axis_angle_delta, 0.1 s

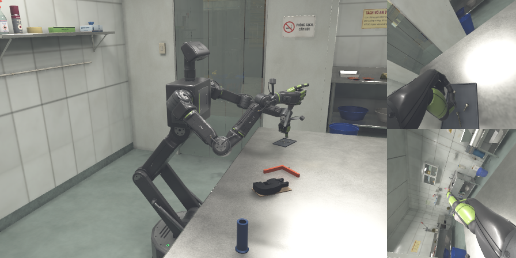R 601 11 453, 21 94 27, 96 -15 -23, 0, tips 65 95 80, 22 54 83, 5 52 82, -12 49 80, -30 55 81. L 524 483 27, 0 3 -100, 12 -99 -3, 0, tips 18 -40 106, 19 -54 107, 7 -44 64, -10 -43 57, -22 -42 52. Base. Camera 695 -1679 749, -35 89 -30, 93 36 -2

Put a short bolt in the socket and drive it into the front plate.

right position: 0.0 0.0 0.0; rotation: -0.88 0.48 -0.04 0.2; thumb: -0.1 0.0 0.0; index: 0.0 -0.1 -0.1; middle: 0.0 0.0 -0.1; ring: 0.0 0.0 -0.1; little: 0.0 0.1 0.1
left position: 0.0 0.0 0.0; thumb: 0.0 -0.5 -0.2; index: 0.1 0.6 -0.4; middle: 0.0 -0.1 -0.2; ring: 0.0 0.0 0.0; little: 0.0 0.0 0.0
base: 0.0 0.0 0.0
